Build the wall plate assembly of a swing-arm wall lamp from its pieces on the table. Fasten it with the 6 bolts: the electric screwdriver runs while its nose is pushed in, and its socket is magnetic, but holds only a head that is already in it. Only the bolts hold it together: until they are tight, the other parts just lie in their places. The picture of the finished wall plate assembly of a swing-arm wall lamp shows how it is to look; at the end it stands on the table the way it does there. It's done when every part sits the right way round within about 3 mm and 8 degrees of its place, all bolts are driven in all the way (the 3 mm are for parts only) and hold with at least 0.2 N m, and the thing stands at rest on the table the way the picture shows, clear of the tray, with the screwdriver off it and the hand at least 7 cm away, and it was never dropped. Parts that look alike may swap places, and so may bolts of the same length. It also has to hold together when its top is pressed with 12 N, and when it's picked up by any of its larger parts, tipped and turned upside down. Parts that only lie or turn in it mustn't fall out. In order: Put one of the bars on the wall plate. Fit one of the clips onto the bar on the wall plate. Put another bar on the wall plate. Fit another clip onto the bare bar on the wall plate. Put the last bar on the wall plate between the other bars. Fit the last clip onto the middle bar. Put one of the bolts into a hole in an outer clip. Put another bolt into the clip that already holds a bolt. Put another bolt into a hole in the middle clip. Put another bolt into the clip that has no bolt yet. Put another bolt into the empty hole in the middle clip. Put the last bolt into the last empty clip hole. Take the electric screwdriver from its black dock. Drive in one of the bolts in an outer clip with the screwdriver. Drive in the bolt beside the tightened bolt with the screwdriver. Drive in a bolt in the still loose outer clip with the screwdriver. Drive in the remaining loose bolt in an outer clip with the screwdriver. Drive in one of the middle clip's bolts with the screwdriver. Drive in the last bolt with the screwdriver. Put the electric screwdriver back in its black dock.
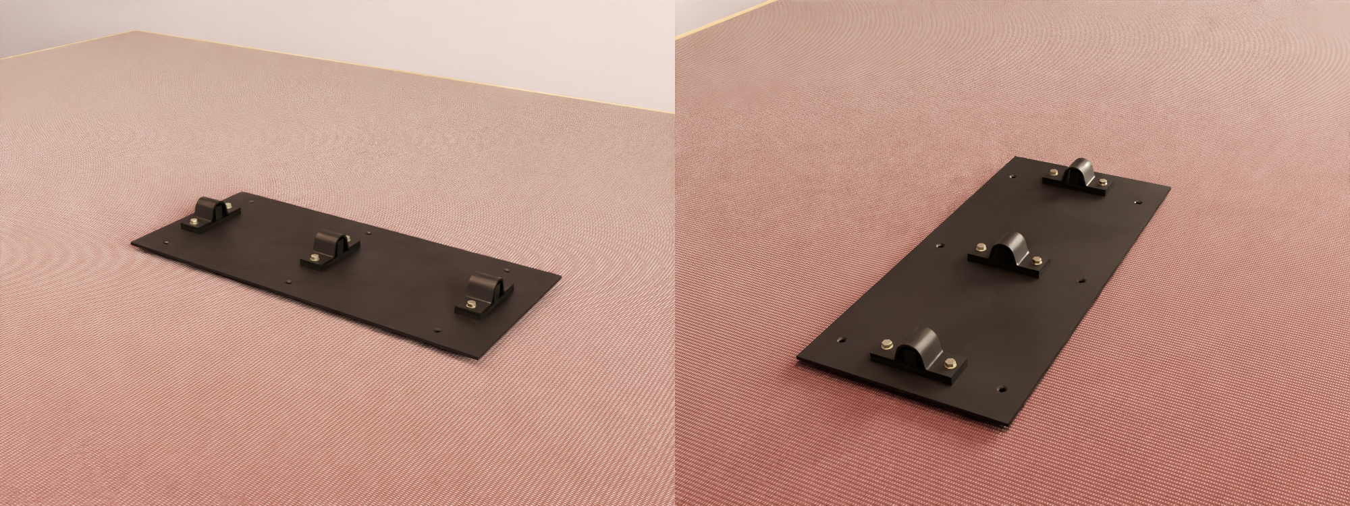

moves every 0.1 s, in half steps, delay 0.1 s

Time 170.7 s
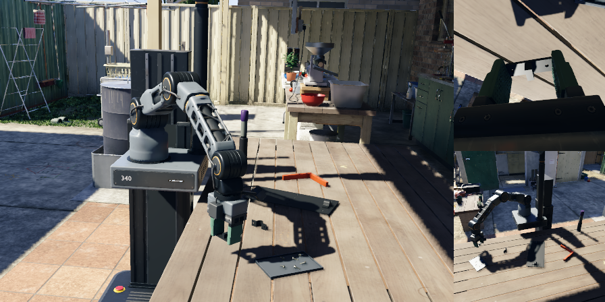C514 R507628524499600501569502427054e471539589

R549484591506456501500
R548484593506456501500
R547484594504456500500
R548486593503456499500
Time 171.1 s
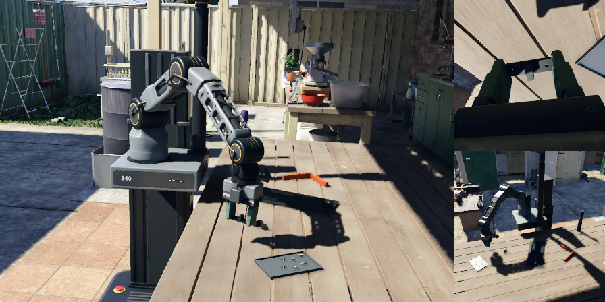C514 R517624544496600505588505453054e476529598

R551488592503456499500
R552490590503456499500
R552494590503456499500
R549496591501454498500
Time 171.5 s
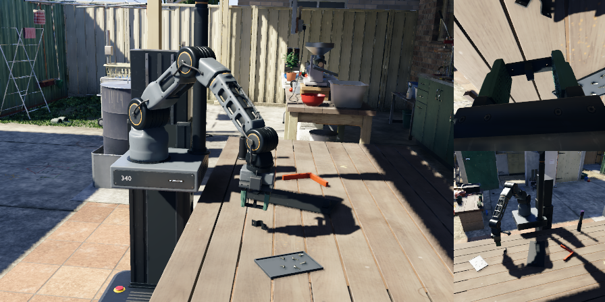C514 R528621563495600504598506483054e480523609

R550496594501454498500
R550496594501454498500
R551498595500452496500
R552502593500452496500
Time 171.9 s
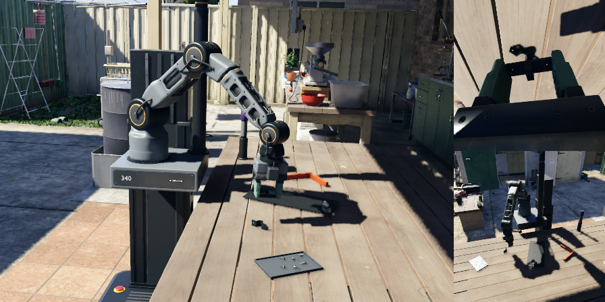C514 R538621583494600503598505517054e485519619

R554504594500452496500
R554506594500454496500
R552506593500454493500
R553510591500452493500
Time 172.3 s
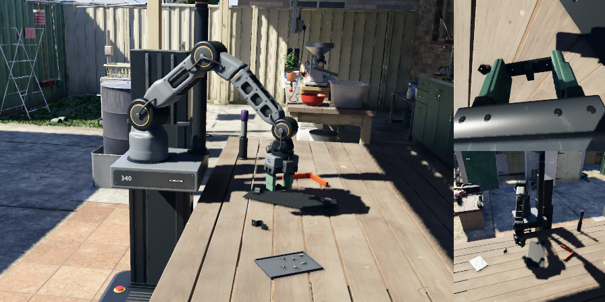C514 R550622604496600501586503550054e490519628

R552514590500450493500
R553522588500450493500
R546530580499454495500
R536544562501462498500
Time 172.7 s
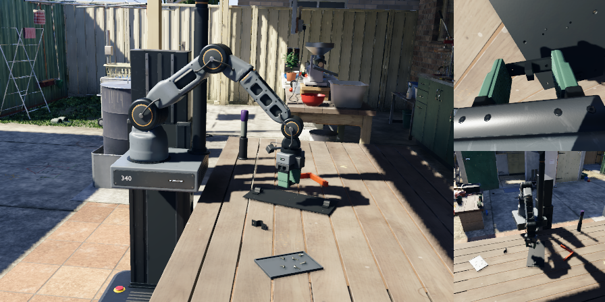C514 R561625623501600499563500578054e495522638

R524546539502474501500
R509534517
R500518504
R498506499500500500500
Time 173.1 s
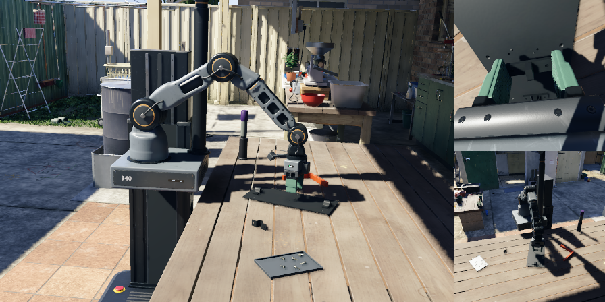C514 R566633633501600499546500589054e501529642

hold
hold
hold
hold
hold
